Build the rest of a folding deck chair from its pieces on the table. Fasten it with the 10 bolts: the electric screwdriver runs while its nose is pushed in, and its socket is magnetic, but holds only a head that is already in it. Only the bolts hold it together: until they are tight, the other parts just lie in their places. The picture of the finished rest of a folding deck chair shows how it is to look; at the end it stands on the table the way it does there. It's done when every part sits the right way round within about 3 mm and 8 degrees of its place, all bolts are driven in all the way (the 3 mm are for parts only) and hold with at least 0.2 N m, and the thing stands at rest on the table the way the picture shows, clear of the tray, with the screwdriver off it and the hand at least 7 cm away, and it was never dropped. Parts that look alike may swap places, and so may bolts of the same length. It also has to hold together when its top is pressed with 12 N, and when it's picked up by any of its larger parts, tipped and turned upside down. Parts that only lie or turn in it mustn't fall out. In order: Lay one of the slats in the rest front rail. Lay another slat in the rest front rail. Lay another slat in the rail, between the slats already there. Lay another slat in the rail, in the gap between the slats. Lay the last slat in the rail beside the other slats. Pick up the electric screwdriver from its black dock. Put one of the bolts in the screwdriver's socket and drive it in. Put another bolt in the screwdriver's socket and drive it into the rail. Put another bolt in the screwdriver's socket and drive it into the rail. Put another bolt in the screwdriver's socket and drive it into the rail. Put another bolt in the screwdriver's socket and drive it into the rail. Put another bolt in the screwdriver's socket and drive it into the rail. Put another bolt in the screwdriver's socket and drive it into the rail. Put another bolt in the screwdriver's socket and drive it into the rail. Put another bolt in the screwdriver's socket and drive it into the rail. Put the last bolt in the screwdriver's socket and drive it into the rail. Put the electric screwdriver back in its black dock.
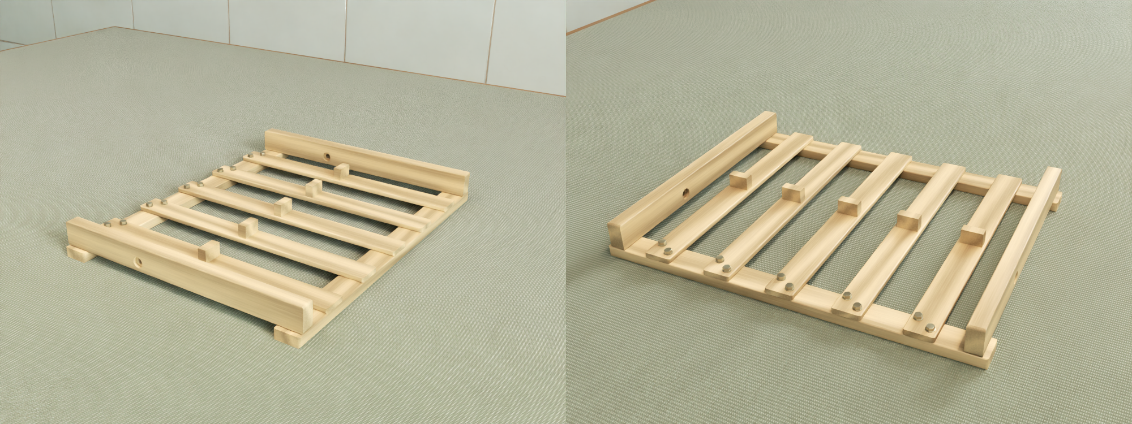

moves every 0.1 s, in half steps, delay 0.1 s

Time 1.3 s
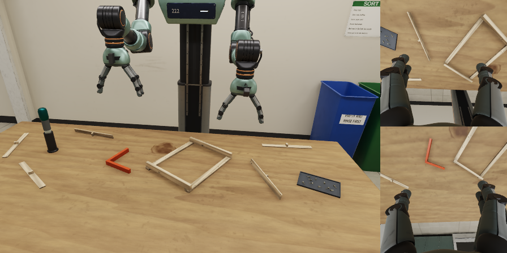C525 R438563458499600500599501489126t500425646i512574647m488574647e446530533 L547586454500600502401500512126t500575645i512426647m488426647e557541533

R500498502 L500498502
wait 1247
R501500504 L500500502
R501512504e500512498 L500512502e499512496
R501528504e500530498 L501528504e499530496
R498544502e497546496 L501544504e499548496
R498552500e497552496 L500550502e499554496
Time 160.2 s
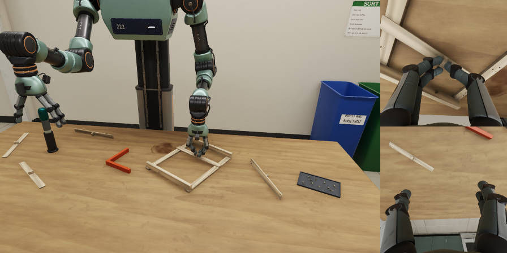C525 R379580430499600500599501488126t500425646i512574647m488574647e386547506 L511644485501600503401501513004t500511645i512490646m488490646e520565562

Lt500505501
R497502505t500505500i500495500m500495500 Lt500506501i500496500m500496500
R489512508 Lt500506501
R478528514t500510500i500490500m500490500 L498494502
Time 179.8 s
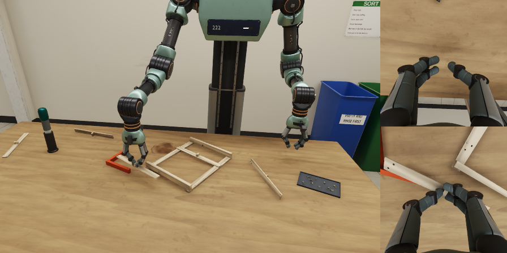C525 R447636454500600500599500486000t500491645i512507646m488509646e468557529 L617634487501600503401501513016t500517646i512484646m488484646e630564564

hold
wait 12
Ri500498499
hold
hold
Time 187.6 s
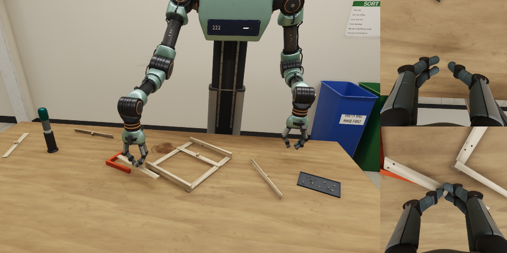C525 R447636454500600500599500486000t500491645i512507646m488509646e468557529 L617634487501600503401501513016t500517646i512484646m488484646e630564564

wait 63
Ri500499500
hold
hold
Ri500498499
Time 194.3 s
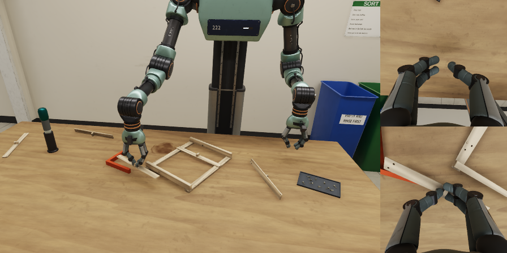C525 R447636454500600500599500486000t500491645i512507646m488509646e468557529 L617634487501600503401501513016t500517646i512484646m488484646e630564564

hold
hold
hold
hold
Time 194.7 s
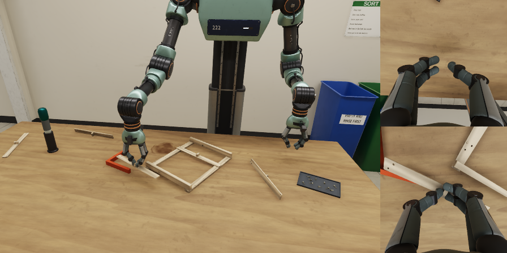C525 R447636454500600500599500486000t500491645i512507646m488509646e468557529 L617634487501600503401501513016t500517646i512484646m488484646e630564564

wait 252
R504498501t500503499i500499500m500497499
R512496502
R527496502t500502499i500499500
R547494503i500499500m500498499
R567494502i500500499
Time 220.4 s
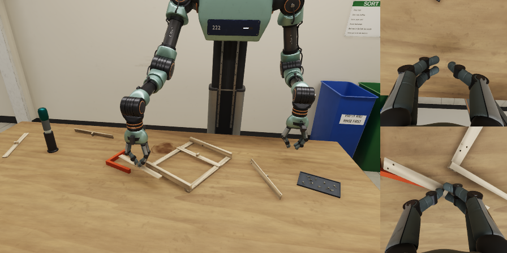C525 R451635454500600500599500486000t500491645i512507646m488509646e470558529 L617634487501600503401501513016t500517646i512484646m488484646e630564564

R581492501i500501500
R593494501t500501500
R596496503
R587502502500502500500i500499500
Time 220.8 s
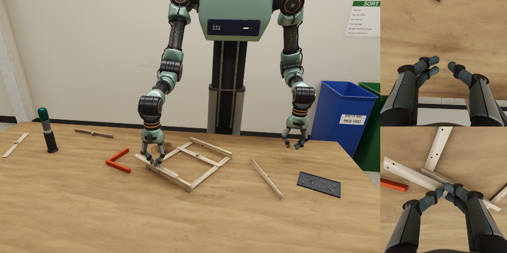C525 R468634454500600500599500486001t500490645i512508646m488509646e479561532 L617634487501600503401501513016t500517646i512484646m488484646e630564564

R576510504
R561518504t500502499
R539524504
R521524503
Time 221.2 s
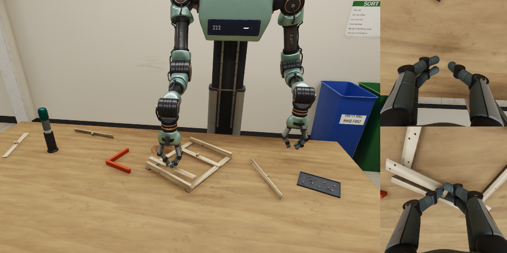C525 R482637455500600500599500485001t500490645i512508646m488509646e490563533 L617634487501600503401501513016t500517646i512484646m488484646e630564564

R508518501
R502510502
R500504502
hold
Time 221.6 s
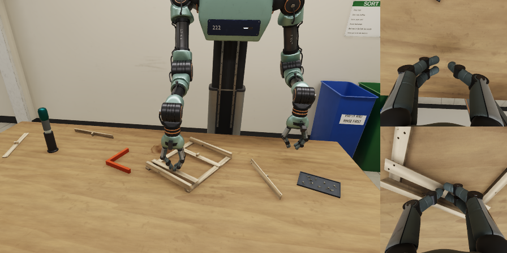C525 R484641455500600500599500485001t500490645i512508646m488509646e492562532 L617634487501600503401501513016t500517646i512484646m488484646e630564564

hold
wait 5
Rm500498500
hold
hold
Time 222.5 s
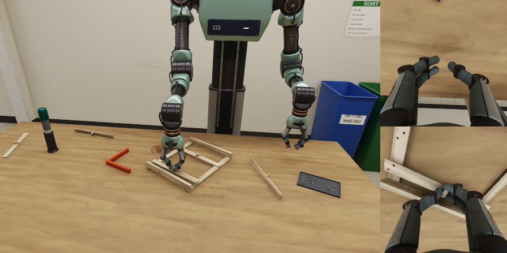C525 R484641455500600500599500485001t500490645i512508646m488510647e492562532 L617634487501600503401501513016t500517646i512484646m488484646e630564564

Rm500497499
hold
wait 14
Rt500501500
hold
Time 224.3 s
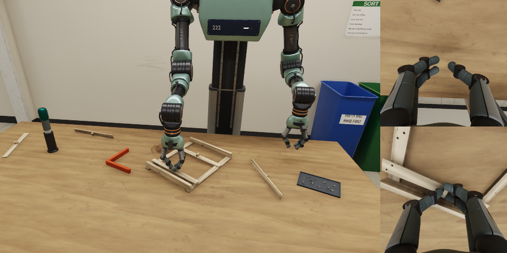C525 R484641455500600500599500485001t500490645i512508646m488509647e492562532 L617634487501600503401501513016t500517646i512484646m488484646e630564564

hold
Rt500502499
hold
hold
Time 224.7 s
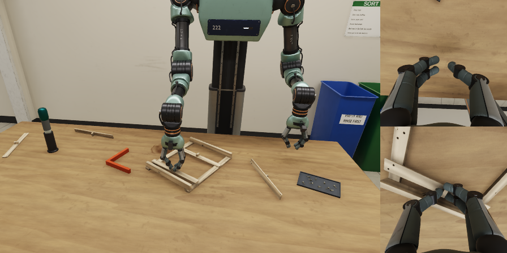C525 R484641455500600500599500485001t500490646i512508646m488509647e492562532 L617634487501600503401501513016t500517646i512484646m488484646e630564564

hold
hold
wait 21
R500500500500504498500
R502502498
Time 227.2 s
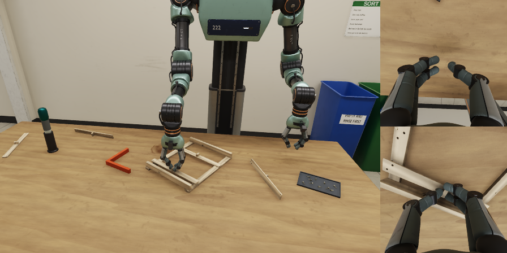C525 R484641455500600500599500485001t500490645i512508646m488509647e492562532 L617634487501600503401501513016t500517646i512484646m488484646e630564564

R500504500500502498500
R500504502
R498504502
R500502500
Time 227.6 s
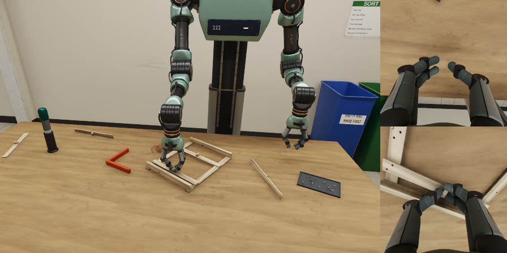C525 R484642455501600500599499483001t500490645i512508646m488509647e491562531 L617634487501600503401501513016t500517646i512484646m488484646e630564564

R500502500
hold
R500500502
hold
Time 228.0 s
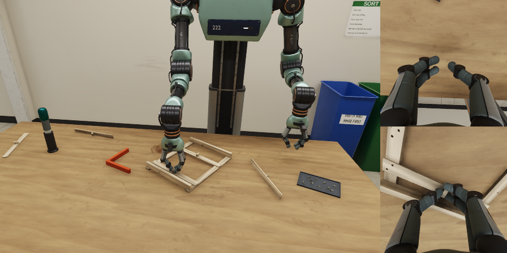C525 R484643454501600500599499483001t500490645i512508646m488509647e491562530 L617634487501600503401501513016t500517646i512484646m488484646e630564564

R501500504
hold
R499500504
hold
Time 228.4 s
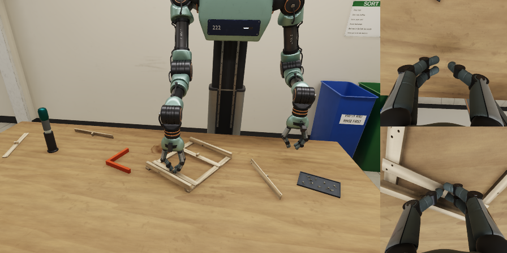C525 R484643455501600500599499483001t500490645i512508646m488509647e491562531 L617634487501600503401501513016t500517646i512484646m488484646e630564564

R496498501
R498498498
R500498500
R502500502
hold
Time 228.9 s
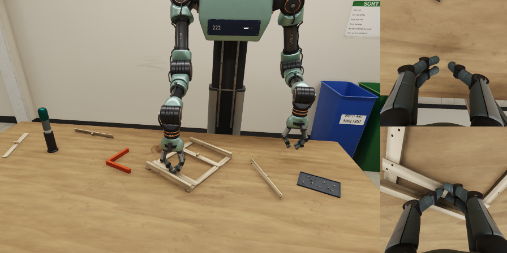C525 R484643454501600500599499483001t500490645i512508646m488509647e491562530 L617634487501600503401501513016t500517646i512484646m488484646e630564564

hold
hold
R500500502
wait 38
Rt500501500m500498499
Rm500499500
Rt500499500i500501500m500501500
Rt500497500i500503500m500503500
Rt500496500i500504500m500504500
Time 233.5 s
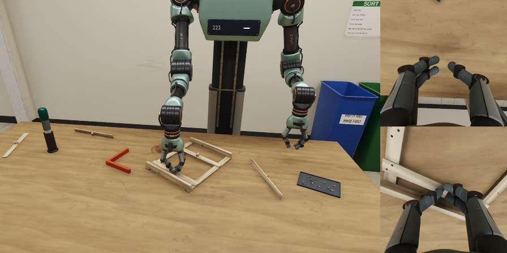C525 R484643454501600500599499483001t500490645i512508646m488509647e491562530 L617634487501600503401501513016t500517646i512484646m488484646e630564564

Rt500496500i500504500m500504500
Rt500496500i500503500
hold
Rt500495500i500504500m500503500
